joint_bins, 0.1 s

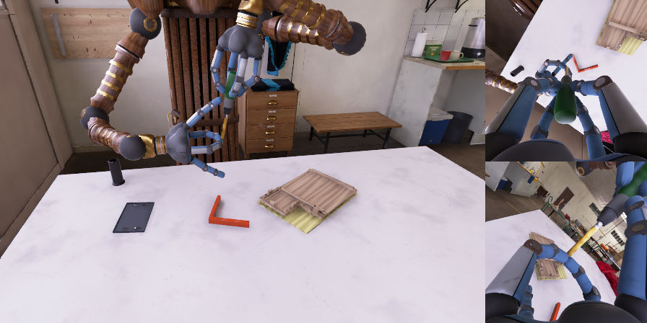R joints 66 38 -91 102 124 -58 10, 597 2 230, 1 100 2, 100 -1 0, 0, tips 0 -8 162, 133 0 167, 0 7 162, -133 0 167. L joints 35 85 -70 113 96 -97 -10, 598 33 396, 1 -23 -97, -3 97 -23, 29, tips 0 25 178, 25 0 178, 0 -24 178, -24 0 178. Torso joints 332. Base. Camera 1467 -108 629, -86 18 -48, 19 98 1

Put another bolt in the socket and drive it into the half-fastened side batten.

129 127 127 128 128 127 127 0 128 128 128 128 128 128 128 128 128 128 128 128 128 128 128 128 128 128 128 19 128 128 128 127 128 128 128 128 128 128 128 128 128 128 128 128
